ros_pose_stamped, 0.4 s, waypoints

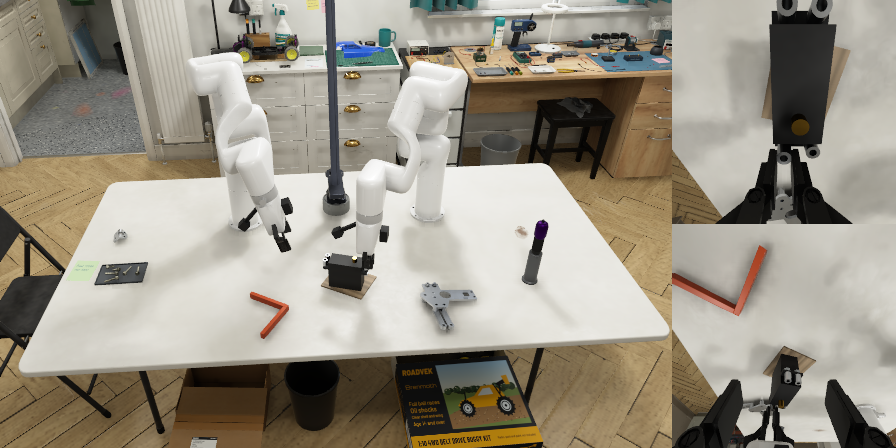R 432 -173 955, 0 29 -96, -100 0 0, 80. L 465 68 885, 1 0 -100, -95 31 -1, 14. Camera 1769 -91 1938, -82 4 -58, 6 100 -2
right_pose: {position: {x: 0.4321, y: -0.1728, z: 0.9554}, orientation: {x: -0.700, y: 0.700, z: 0.104, w: 0.101}}
right_gripper: {position: 0.0805}
left_pose: {position: {x: 0.4651, y: 0.0676, z: 0.8853}, orientation: {x: -0.589, y: 0.808, z: -0.003, w: 0.002}}
left_gripper: {position: 0.0138}

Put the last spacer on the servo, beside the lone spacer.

right_gripper: {position: 0.0804}
left_pose: {position: {x: 0.4646, y: 0.0680, z: 0.8767}, orientation: {x: -0.589, y: 0.808, z: -0.003, w: 0.002}}
left_gripper: {position: 0.0059}
